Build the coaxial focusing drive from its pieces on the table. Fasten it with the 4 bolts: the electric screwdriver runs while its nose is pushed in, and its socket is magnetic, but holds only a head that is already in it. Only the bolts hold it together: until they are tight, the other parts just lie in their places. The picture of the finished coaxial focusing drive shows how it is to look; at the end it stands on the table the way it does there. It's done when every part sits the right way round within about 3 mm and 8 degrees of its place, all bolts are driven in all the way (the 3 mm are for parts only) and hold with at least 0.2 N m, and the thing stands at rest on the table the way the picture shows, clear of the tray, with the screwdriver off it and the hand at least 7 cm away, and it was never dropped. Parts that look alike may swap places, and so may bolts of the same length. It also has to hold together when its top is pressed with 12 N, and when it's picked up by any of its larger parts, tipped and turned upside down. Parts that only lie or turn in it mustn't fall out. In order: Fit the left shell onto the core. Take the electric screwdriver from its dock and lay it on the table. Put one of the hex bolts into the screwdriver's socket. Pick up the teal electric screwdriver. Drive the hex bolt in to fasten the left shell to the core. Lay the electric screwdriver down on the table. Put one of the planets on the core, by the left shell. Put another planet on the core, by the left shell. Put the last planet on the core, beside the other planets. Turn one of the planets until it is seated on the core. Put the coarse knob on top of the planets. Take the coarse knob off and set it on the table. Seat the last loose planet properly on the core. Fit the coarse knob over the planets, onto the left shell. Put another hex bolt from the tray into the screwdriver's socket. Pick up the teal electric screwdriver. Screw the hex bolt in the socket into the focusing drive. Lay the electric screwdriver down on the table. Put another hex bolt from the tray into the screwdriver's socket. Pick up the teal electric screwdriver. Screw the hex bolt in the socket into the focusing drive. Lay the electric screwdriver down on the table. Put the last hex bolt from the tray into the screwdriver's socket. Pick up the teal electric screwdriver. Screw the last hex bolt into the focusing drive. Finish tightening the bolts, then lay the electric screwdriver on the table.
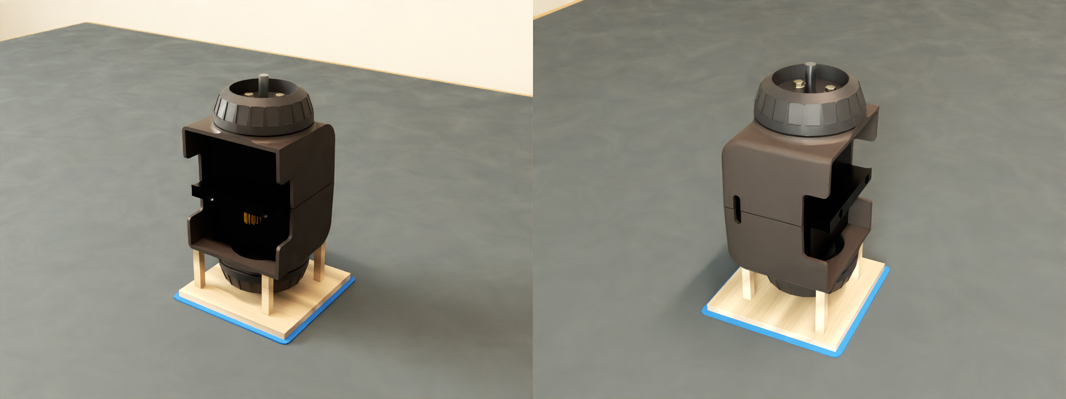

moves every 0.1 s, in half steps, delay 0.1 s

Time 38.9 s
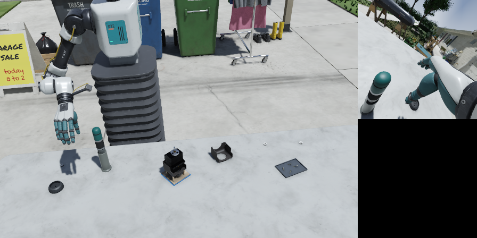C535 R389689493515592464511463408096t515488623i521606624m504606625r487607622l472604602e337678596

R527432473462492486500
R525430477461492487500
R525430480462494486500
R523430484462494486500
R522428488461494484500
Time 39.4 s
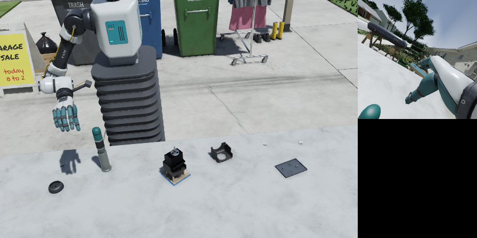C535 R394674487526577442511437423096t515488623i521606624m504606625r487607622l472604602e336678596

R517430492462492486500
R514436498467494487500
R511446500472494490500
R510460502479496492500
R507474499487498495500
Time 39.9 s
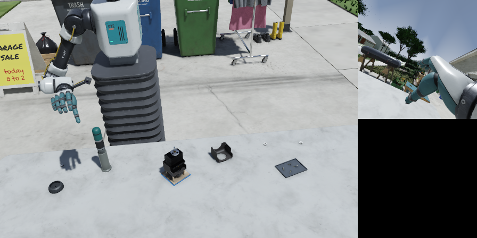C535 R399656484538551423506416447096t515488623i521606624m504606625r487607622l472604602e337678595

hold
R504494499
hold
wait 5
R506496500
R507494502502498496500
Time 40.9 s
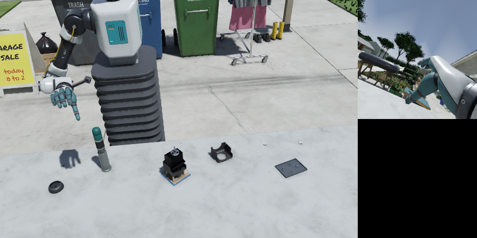C535 R399653484539546421505413451096t515488623i521606624m504606625r487607622l472604602e337678595

R510492505502496490500
R511488506503494486500
R514486509505492482500
R516480512504490478500
R518476513505490473500
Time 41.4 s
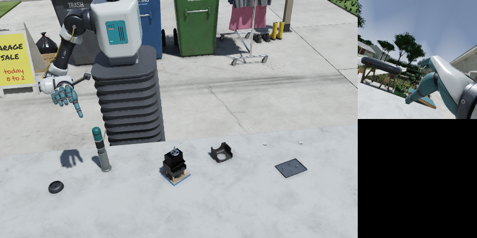C535 R402650485547544424498414449096t515488623i521606624m504606625r487607622l472604602e337678595

R518472516507488469500
R518468519510486464500
R515464519512484459500
R513458520510482455500e504504504
R510454520510482452500
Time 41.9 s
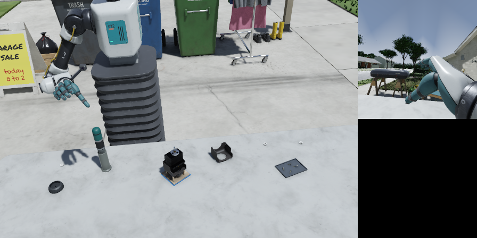C535 R406643490567533433480421442096t515488623i521606624m504606625r487607622l472604602e338679596

R505452520512482448500
R499446520515480445500e504500504
R494444520517480441500
R485444516517480438500
R478442515517480436500e504504504
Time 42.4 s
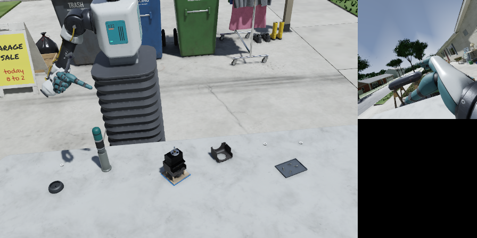C535 R406631495585505447459443429096t515488623i521606624m504606625r487607622l472604602e340680596

R470444511518480434500
R463446507520480430500e510506505
R456450502521478429500
R449454498523478427500
R445464493523478427500
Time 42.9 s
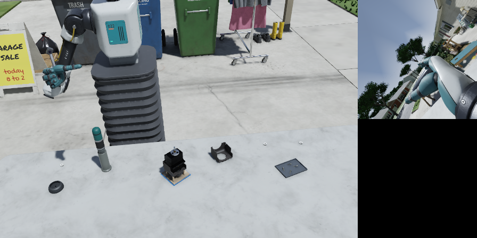C535 R397617498584463460451482415096t515488623i521606624m504606625r487607622l472604602e342681597

R438472489524480423500
R436482483524480423500
R433490477526480422500
R435502473526480425500
R436514472527480426500
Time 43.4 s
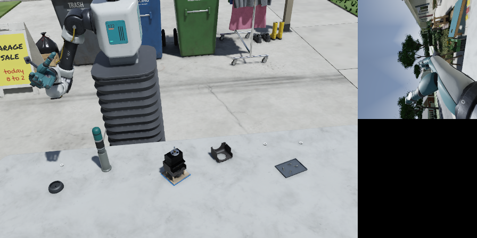C535 R379611494555426461470526408096t515488623i521606624m504606625r487607622l472604602e345683599

R439524469528482428500
R443532468530482426500
R450540467528482428500
R458550466528482430500e514508503
R466556466528482433500
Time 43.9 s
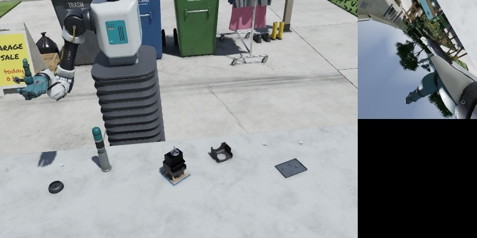C535 R363619486514416448510554416096t515488623i521606624m504606625r487607622l472604602e346683600

R474560469530482435500
R481562471528482436500
R491562473528482439500
R497562476526484443500
R505560479525484447500
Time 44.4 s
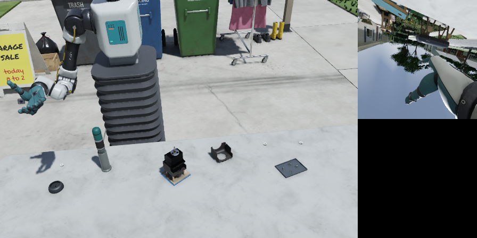C535 R356635479482431430551555433096t515488623i521606624m504606625r487607622l472604602e350685601

R508560482525484450500
R513556485523484454500
R516552488522486458500
R519546491520486463500
R520540492517488465500
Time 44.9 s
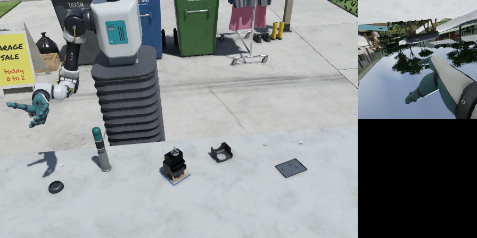C535 R357650474469456416577540450096t515488623i521606624m504606625r487607622l472604602e352686601

R519534494515488469500
R517528495514490474500
R517522498511492479500
R516518499509494483500
R513514499508496488500
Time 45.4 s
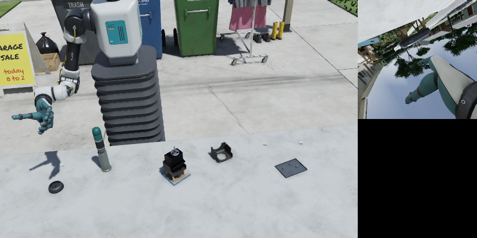C535 R361658473468472410588527461096t515488623i521606624m504606625r487607622l472604602e353686602

R508508500506496492500
R506504500
hold
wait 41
B500501500
B498506502
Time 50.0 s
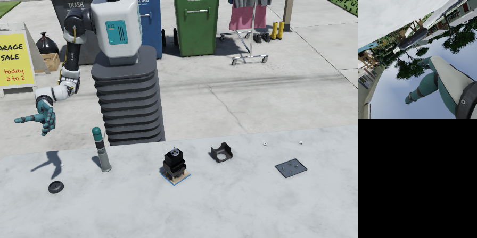C535 R362660473469478408590523464096t515488623i521606624m504606625r487607622l472604602e353686602

B497513504
B495519507
B493526509
B491533511
R504496502 B490539513
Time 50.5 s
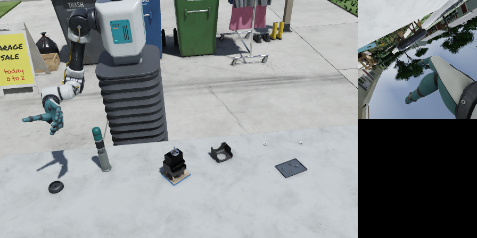C535 R371661474470478407591523465096t515488623i521606624m504606625r487607622l472604602e361687603

B488543515
B486548517
B485552518
B484556519
B484558520
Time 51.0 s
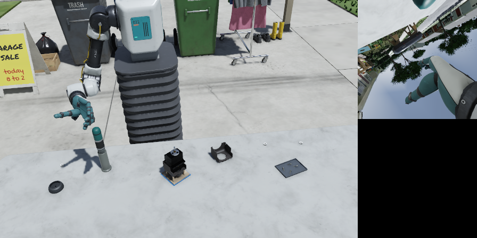C535 R401660479475478406593523470096t515488623i521606624m504606625r487607622l472604602e383687607

B483561521
B483562521
B483563521
B483562521
B483561521
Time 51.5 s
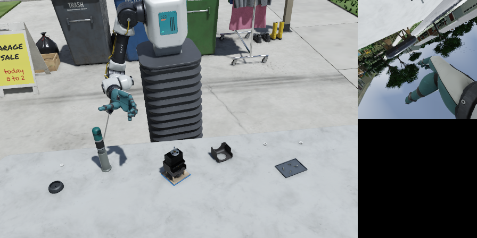C535 R441660489482478404595523477096t515488623i521606624m504606625r487607622l472604602e413687615

B483558520
B484556519
B485552518
B487549517
B488544515
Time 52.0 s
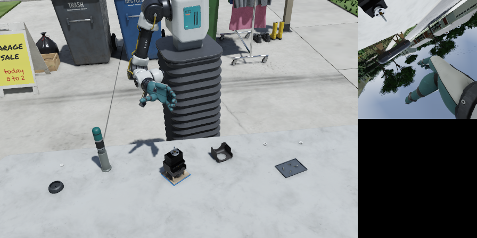C535 R478660501489478403596523484096t515488623i521606624m504606625r487607622l472604602e441686625

B489539514
B491533512
B493527509
B494521507
B496514505
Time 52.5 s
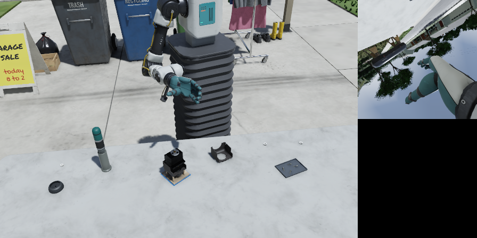C535 R502660511494478403597523488096t515488623i521606624m504606625r487607622l472604602e459686633

hold
hold
hold
hold
hold
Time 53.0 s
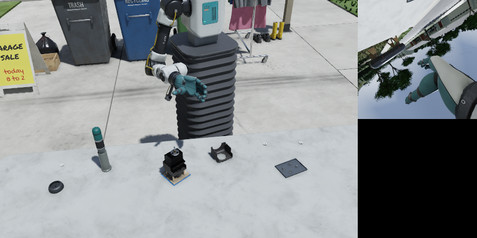C535 R505661512494478403597523489096t515488623i521606624m504606625r487607622l472604602e462686634

hold
hold
hold
hold
hold
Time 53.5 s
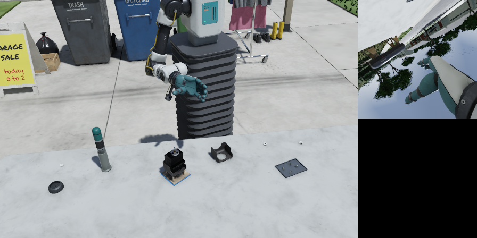C535 R506660512494478403597523489096t515488623i521606624m504606625r487607622l472604602e462686634

hold
hold
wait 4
R503500500
R503510500e496510498
R503526500e494526500
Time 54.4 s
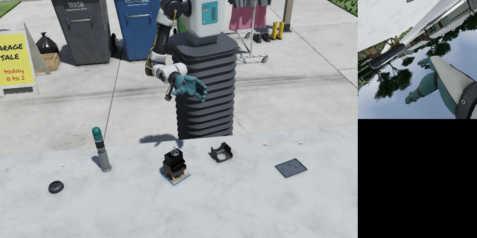C535 R506661512494478403597523489096t515488623i521606624m504606625r487607622l472604602e462686634

R501542501e493544498
R503552500e492556497
R503560500e493566495
R503568500e492574494
R503572500e489582494
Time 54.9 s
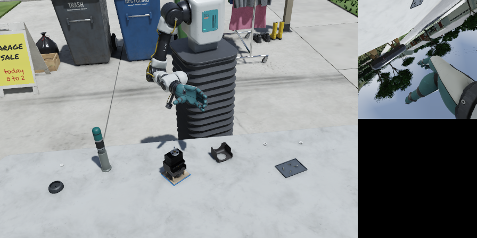C535 R506673512494478403597523489096t515488623i521606624m504606625r487607622l472604602e462696634

R501574501e486590491
R501572501e484596488
R501566501e481598485
R503556503e480596481
R503544503e478590479
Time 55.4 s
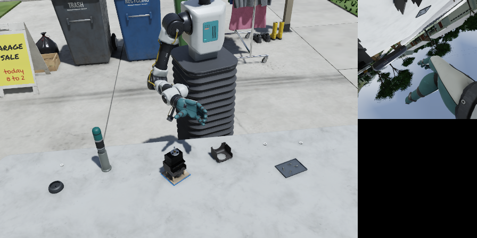C535 R506691512495478403597523489096t515488623i521606624m504606625r487607622l472604602e462709636

R503528503e477578478
Re478562479
R501498501e481542482
hold
hold
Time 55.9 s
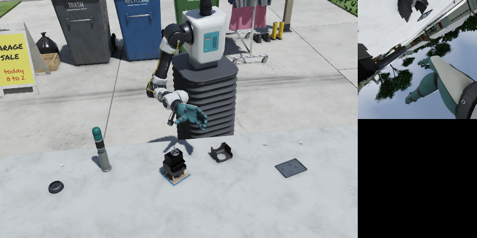C535 R506696512495478403597523489096t515488623i521606624m504606625r487607622l472604602e460721634

hold
hold
hold
hold
hold
hold
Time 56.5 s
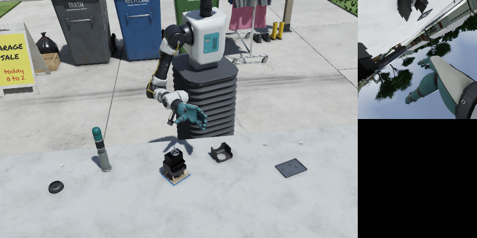C535 R506696512495478403597523489096t515488623i521606624m504606625r487607622l472604602e460722633

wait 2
R503500503
R507506507504498499500
R512514510510494499500
R520524519518488499500
R529534525526484498500
R534542531530482497500
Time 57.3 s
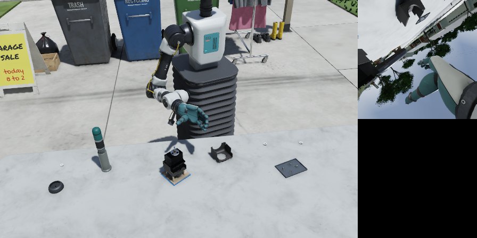C535 R508699514498483401597523494096t515488623i521606624m504606625r487607622l472604602e459722634

R537548531534480496500
R538550533535480497500
R538550533535480497500
R537550534535480497500
R537550534535478497500
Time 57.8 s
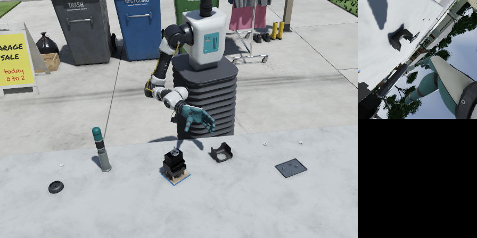C535 R516711521513510401597519515096t515488623i521606624m504606625r487607622l472604602e458721635

R537550531534478496500
R537552531534478496500
R537550531534480496500
R537546528535480497500
R533540524530482497500
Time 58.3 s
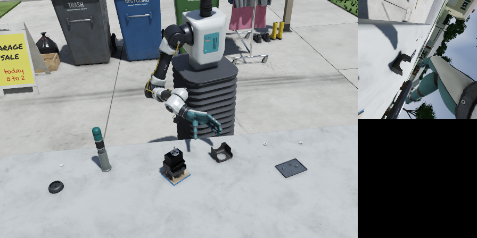C535 R525725529530536412593508535096t515488623i521606624m504606625r487607622l472604602e458721632

R526534519523486498500
R515532513514492498500
R508528509508496500500
R504518504
hold
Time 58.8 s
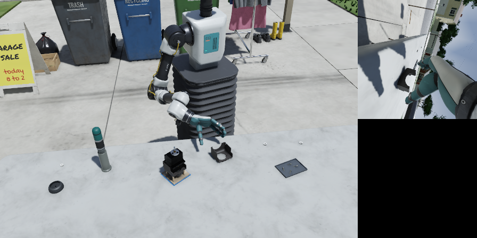C535 R531735534539550422590500545096t515488623i521606624m504606625r487607622l472604602e462723630

hold
hold
hold
hold
hold
hold
hold
hold
hold
R501498501
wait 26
R506502497
R515510486
R524516478
R525516474
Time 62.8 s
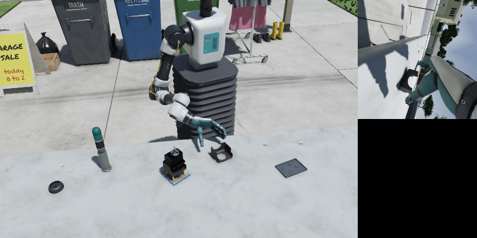C535 R532737533539550423589500545096t515488623i521606624m504606625r487607622l472604602e465724630

R521516475499500499500
R515514478
R514512479
R512510481
R511506485
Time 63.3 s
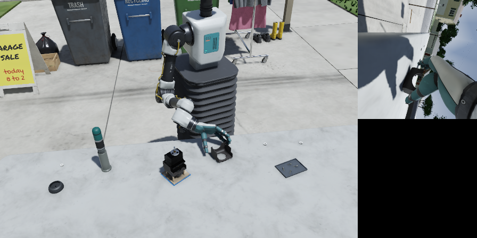C535 R536741527539549422589500545096t515488623i521606624m504606625r487607622l472604602e473725626

R507502493
hold
hold
Rt500504501i500495501m500495500r500495500l500497502
hold
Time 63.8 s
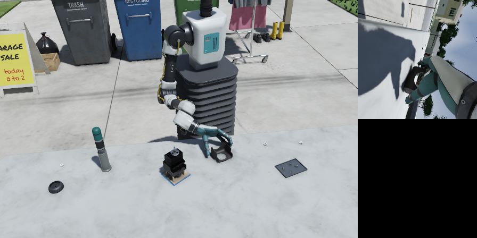C535 R538742525539549422589500545096t515488623i521605624m504606625r487607622l472604602e475726625

Rt500504501i500493501m500495500r500495500l500497502
Rt500506500i500495500m500495500r500495500l500496502
Rt500503501i500499500m500499500r500495500l500496502
Rt500509501i500497500m500498500r500497500
Rt500518501i500492501m500495500
Rt501526500i500487501m500492500
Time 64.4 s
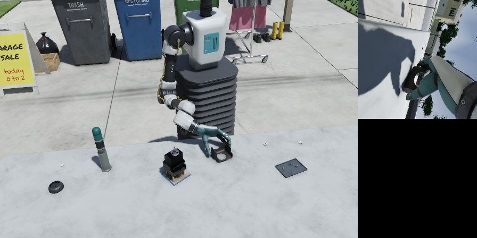C535 R538742525539549422589500545087t515496625i521597625m504599625r488597622l472598606e475726625

Rt501517500r500495500l501497501
Rt500489498i500503499m500502500r500499500l501500500
Rt500503499i500496500m500497500r500494500l500495502
Rt500520499i499489501m500494500r500497500
Rt502536495i499481500m500488499r500495500l500495502
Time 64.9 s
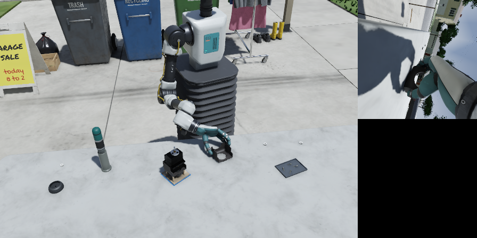C535 R538742525539549422589500545076t515503625i521594625m504595625r488594622l472596607e475726625

Rr500495500
Ri500480500m500488499r500494500l500497501
hold
Rr501494500
Rt501533495
hold
hold
hold
hold
hold
Rt500533495
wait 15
Rt500533495
hold
hold
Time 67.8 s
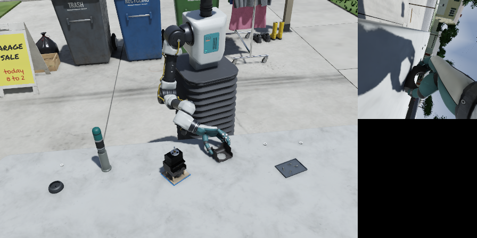C535 R538742525539549422589500545071t515507625i521592626m504593625r487592621l472589609e475726625

hold
hold
hold
hold
Rr501494501
hold
hold
Rr501495500
Rt500533495
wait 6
R501494501
R501486501
R501476501
R500464500
R501458501i499481500
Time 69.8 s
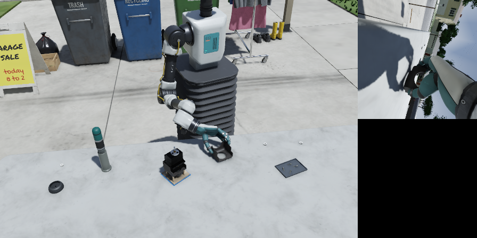C535 R538741525539549422589500545071t515507625i521592626m504593625r488593622l472589609e475726624

R501462501
R503474503r500494500
R501484501
hold
hold
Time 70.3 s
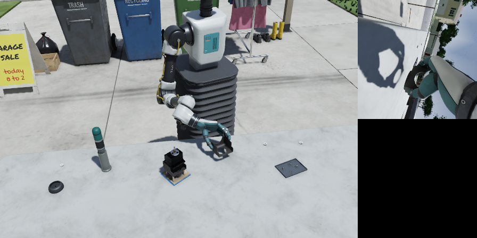C535 R538734525539550422589500545071t515507625i521592626m504593625r487592622l472589609e474725623

hold
hold
Ri500481500
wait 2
B501503500
B503511500
B505524500
B508537499
B511549499
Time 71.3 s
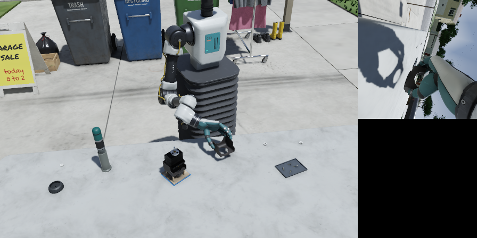C535 R541734525539549422589499545071t515507625i521592626m504593625r487592622l472589609e479725623

B513557499
B515563500
Rt499533495 B515564500
B515563499
B513557499
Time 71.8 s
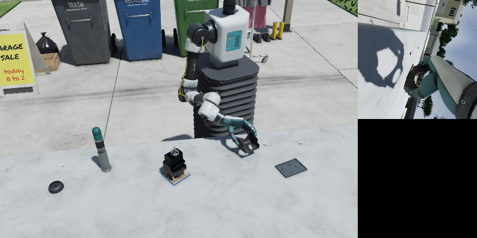C535 R572734528539549422589500545071t515507625i521592626m504593625r487592622l472589609e509725627

Rt500533495 B511549499
B508539500
B506527500
hold
hold
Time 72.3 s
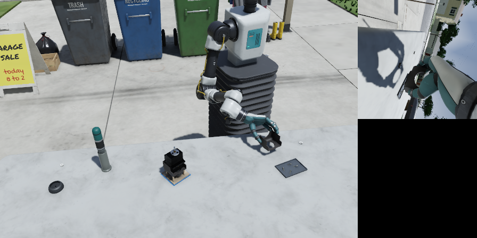C535 R595734531539550422590500544071t515507625i521592626m504593625r487592622l472589609e531725629

R493498501501500499500
hold
hold
hold
R504496502
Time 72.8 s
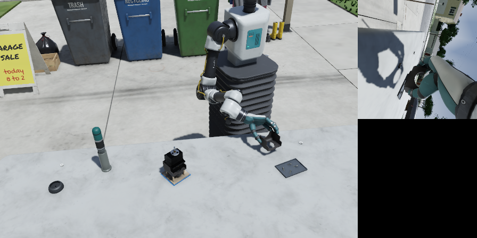C535 R594734531539550423590499544071t515507625i521592626m504593625r487592622l472589609e532725629

hold
Rt501533495
hold
hold
hold
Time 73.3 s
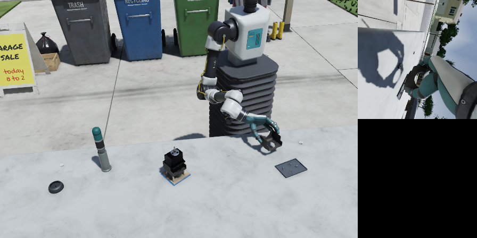C535 R595734531539550423590499544071t515507625i521592626m504593625r487592622l472589609e532725629

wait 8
R499494501503502497500
R494492500507504496500
R485486498514508492500
R478480496523512487500
R473478495529514484500
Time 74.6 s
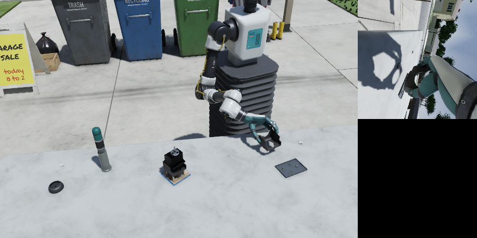C535 R593732531538554425591493541071t515507625i521592626m504593625r487592622l472589609e530724628

R471478495532516481500r501494500
R471476492532516481500
R469478493533518480500
R469480493535518482500
R469482493535518482500
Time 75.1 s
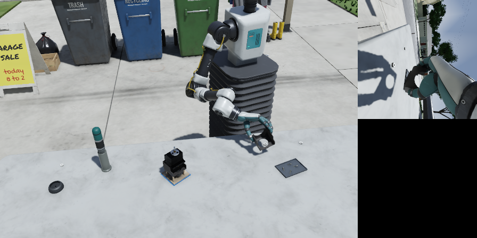C535 R585728529538567436593470523071t515507625i521592626m504593625r487592621l472589609e517719624

R468482492532516481500
R468484492532518481500
R466486493532518481500
R469486493535518482500
R468488492533516480500
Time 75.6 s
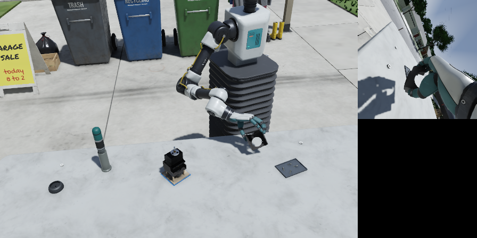C535 R577726528541577450588453499071t515507625i521592626m504593625r487592621l472589609e505711621

R468490492532516481500
R466490490532518481500
R468490492533518483500
R468492492535518482500
R468494492533516483500
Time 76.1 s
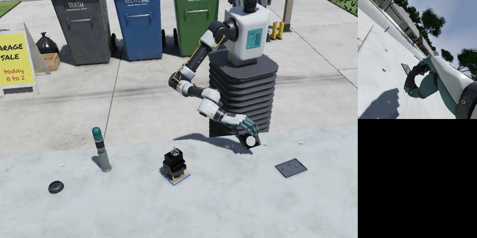C535 R569724526547582467578444472071t515507625i521592626m504593625r487592621l472589609e495702619

R468494492532516481500
R466494493532518481500
R466496493533518480500
R468496492535518482500
R468498492535516482500t501533495
